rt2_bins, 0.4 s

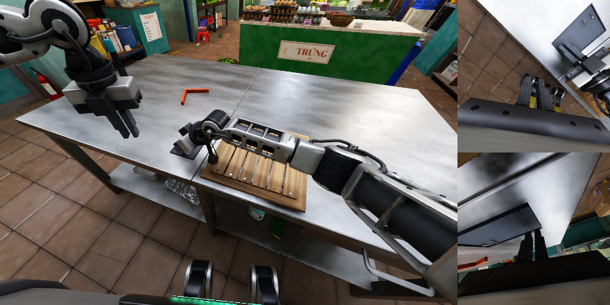R 481 207 789, 23 70 -68, -91 40 11, 6. L 390 270 931, 0 0 -100, 25 -97 0, 12. Base. Head 4 48. Camera 118 6 1183, 66 5 -75, 8 -100 0

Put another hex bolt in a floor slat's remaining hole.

0 115 102 153 95 109 143 245 128 128 128 128 128 128 227 128 128 128 128 128
